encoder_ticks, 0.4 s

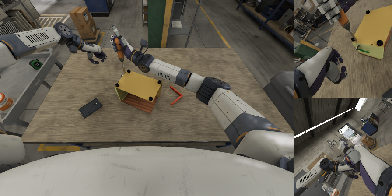R joints 62 10 -76 73 57 13 92, 625 201 419, -13 98 15, 98 11 17, 0, tips 67 95 79, 21 41 77, 5 36 73, -11 33 70, -29 43 75. L joints 96 46 -113 64 134 -52 -59, 663 293 268, 0 0 -100, -50 86 0, 5, tips 17 -33 107, 18 -61 107, 6 -44 74, -10 -41 66, -22 -39 60. Torso joints 781. Base. Head 0 58. Camera 119 0 718, 53 0 -85, 0 -100 0
2756,2160,1188,2874,2696,2194,3092,0,67,95,79,21,41,77,5,36,73,-11,33,70,-29,43,75,3141,2569,763,2776,3577,1459,1377,5,17,-33,107,18,-61,107,6,-44,74,-10,-41,66,-22,-39,60,781,0,0,2048,2047,2707

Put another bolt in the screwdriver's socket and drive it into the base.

2756,2162,1191,2879,2697,2188,3089,0,64,96,80,22,41,72,5,38,66,-11,35,64,-29,43,72,3142,2571,762,2779,3577,1461,1378,5,17,-33,107,18,-61,107,6,-44,74,-10,-41,66,-21,-39,60,781,0,0,2048,2047,2707
